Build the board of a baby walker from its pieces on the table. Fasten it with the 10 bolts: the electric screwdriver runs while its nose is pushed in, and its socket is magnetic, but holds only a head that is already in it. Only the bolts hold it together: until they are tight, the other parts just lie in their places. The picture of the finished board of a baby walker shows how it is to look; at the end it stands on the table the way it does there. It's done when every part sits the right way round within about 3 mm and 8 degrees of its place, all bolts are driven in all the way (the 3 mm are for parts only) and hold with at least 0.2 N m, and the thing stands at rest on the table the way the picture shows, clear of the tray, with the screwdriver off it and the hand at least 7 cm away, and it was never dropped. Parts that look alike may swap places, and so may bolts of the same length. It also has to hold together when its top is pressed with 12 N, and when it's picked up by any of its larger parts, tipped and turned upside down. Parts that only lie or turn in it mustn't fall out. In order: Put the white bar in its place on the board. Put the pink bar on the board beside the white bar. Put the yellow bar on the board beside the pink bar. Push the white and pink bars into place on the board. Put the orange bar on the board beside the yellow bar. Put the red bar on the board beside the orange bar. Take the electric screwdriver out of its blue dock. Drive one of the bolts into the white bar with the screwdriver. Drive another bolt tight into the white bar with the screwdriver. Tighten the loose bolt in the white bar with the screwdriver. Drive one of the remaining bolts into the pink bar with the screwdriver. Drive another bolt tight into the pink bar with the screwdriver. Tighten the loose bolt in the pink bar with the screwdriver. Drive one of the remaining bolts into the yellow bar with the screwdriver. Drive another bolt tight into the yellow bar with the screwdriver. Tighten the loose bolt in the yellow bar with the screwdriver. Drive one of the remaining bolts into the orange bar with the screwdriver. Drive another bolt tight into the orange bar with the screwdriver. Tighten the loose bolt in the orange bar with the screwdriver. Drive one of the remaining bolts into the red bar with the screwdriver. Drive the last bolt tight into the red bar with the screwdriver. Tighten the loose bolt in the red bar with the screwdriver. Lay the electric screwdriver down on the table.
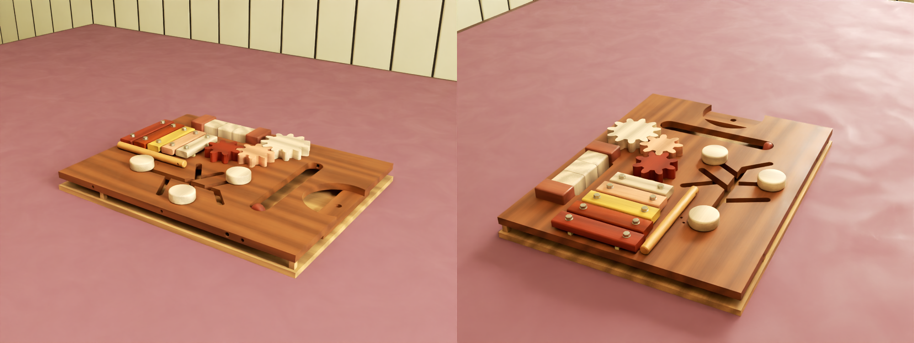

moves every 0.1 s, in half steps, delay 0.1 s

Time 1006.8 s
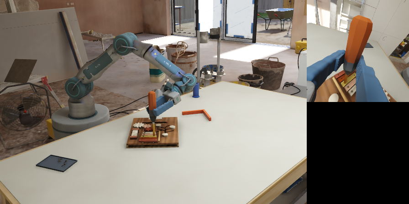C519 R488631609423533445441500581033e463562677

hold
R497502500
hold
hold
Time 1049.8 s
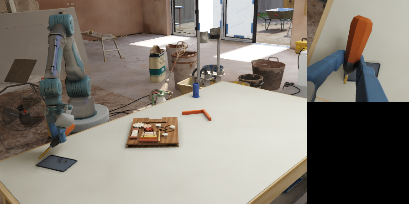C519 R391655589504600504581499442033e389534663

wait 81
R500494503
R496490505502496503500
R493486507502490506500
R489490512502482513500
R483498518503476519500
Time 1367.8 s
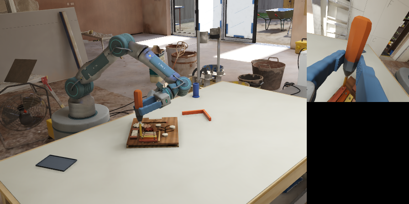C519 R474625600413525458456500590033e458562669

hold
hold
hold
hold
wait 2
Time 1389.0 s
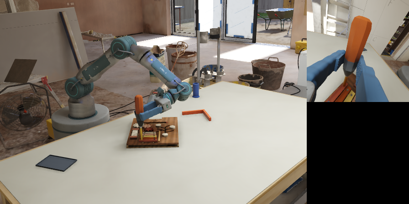C519 R474631601413525458456500590033e461565668

R497502501
hold
hold
hold
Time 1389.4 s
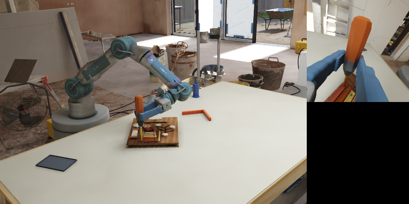C519 R474632601413525458456500590033e461565668

hold
hold
hold
hold
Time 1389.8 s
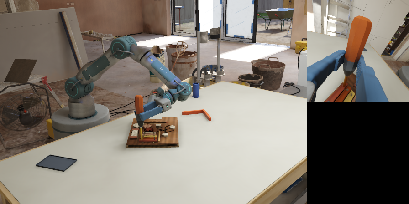C519 R474632601413525458456500590033e461565668

hold
hold
hold
R496498500
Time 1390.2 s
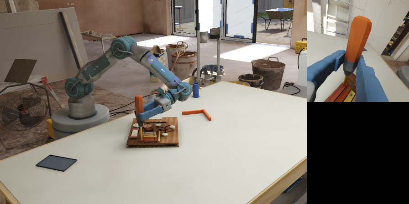C519 R474632601413525458456500590033e461565668

R496494500
R496494500501498498500
R498494499
R498494499500496500500
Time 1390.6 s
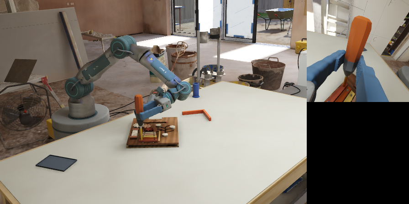C519 R474631601413525457456500590033e460564668

R498494499500496500500
R497494501500496500500
R497492501
R497490501
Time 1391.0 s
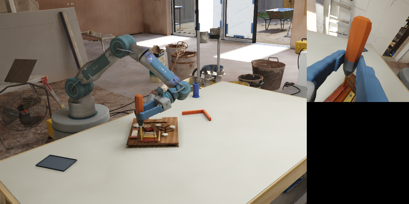C519 R474631600414525455453499588033e460563669

R497488501
R497490501
R497492501
R497494501498500499500
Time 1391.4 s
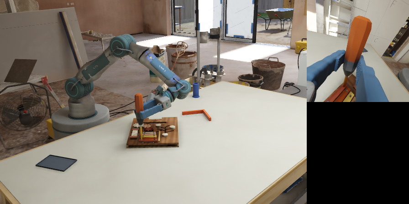C519 R474629600414525455453499588033e459563669

hold
hold
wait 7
R497492501
R496488500
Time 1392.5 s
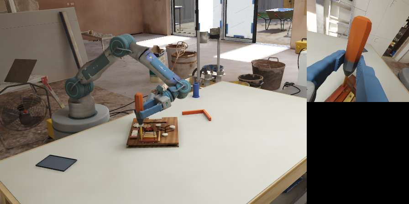C519 R474629600414525455453499588033e459563669

R497486501
R500484500500498500500
R509478500500494500500
R522474498500490500500
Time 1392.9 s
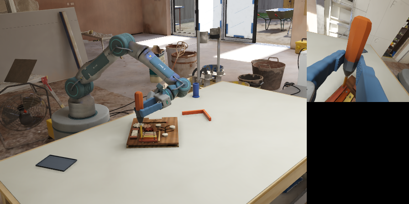C519 R475627600415525454452499588033e458562670

R544482495498484499500
R558492492498480499500
R554500494500482500500
R539502496500486500500
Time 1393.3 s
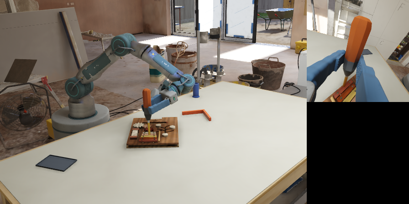C519 R486624599422525443441499581033e461563673

R518504499
R504504501
R497504500
R497504500
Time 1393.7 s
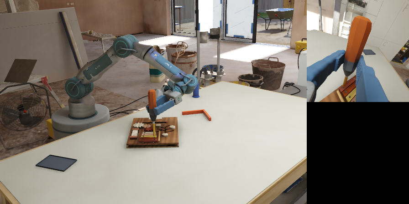C519 R489626599423525441439499579033e463564673

R497502500
R497500500
R497500500
R497500500
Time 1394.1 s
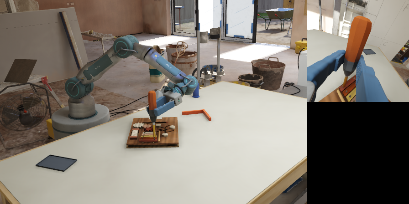C519 R489627599423525441439499579033e463565673

hold
hold
R497496500
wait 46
R497498500
R497500500
R497500500
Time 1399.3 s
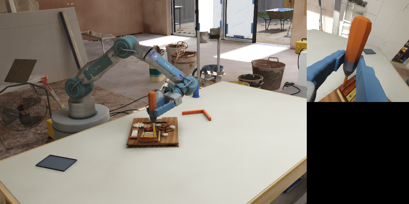C519 R489628599423525441439499579033e463565673

R496500499
R496500499
R497500500
R497500500
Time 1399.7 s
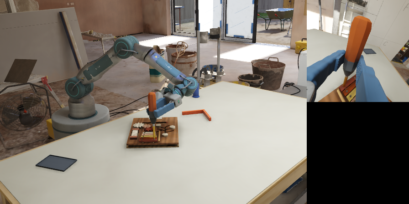C519 R489629598423525441439499579033e464566673

R497500500
R497500500
hold
hold
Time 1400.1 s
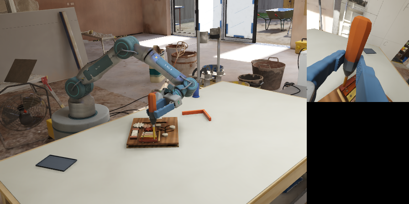C519 R489630598423525441439499579033e464566673

hold
hold
hold
R498500499
